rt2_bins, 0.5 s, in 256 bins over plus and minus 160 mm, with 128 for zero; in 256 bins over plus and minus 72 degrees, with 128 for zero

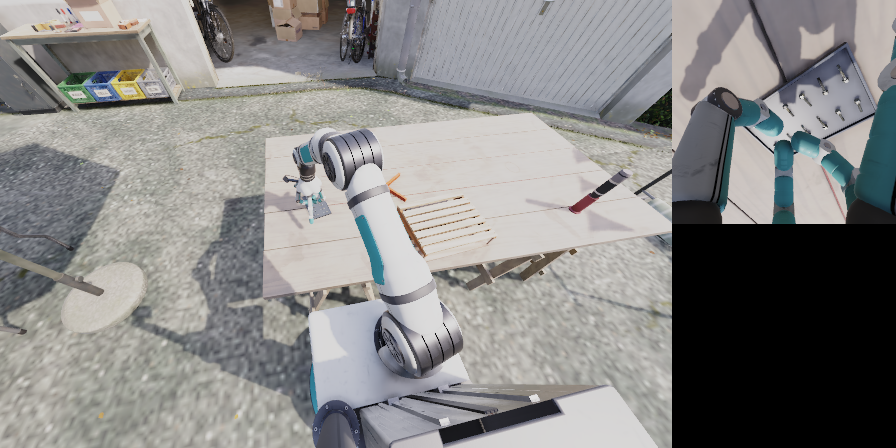R 681 161 810, -1 -1 -100, 21 -98 0, 13, tips 0 -15 132, 113 -37 129, 9 12 133, -8 11 133, -113 -37 129. Base. Head -11 55. Camera 15 174 1573, 57 -11 -82, -18 -98 0

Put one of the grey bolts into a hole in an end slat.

0 136 128 118 129 128 131 227 128 127 128 128 128 128 128 129 128 127 129 128 128 128 128 128 128 128 128 128
